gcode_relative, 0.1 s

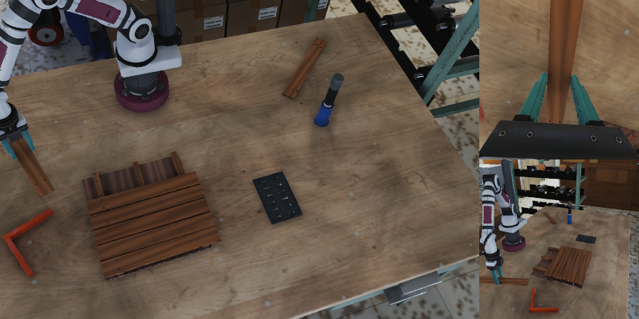R 168 -369 59, 0 -1 -100, -29 96 -1, 41. Camera 1003 -117 1210, -47 24 -85, 32 94 8

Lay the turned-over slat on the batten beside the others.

G91 G1 X10.6 Y7.9 Z6.2 A-0.2 B0.1 C-3.6 S34.1
